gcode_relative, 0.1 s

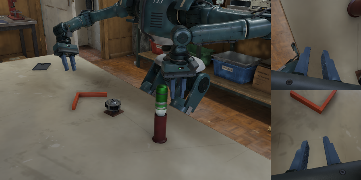R 468 -151 90, 12 67 -73, 95 14 28, 30. L 298 390 108, -1 0 -100, 90 -44 -1, 24. Base. Camera 926 1011 499, -54 -75 -40, -81 58 0

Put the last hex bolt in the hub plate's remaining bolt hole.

T1 G91 G1 X0.7 Y-23.5 Z-0.1 A-2.8 B-0.6 C1.5 S29.8
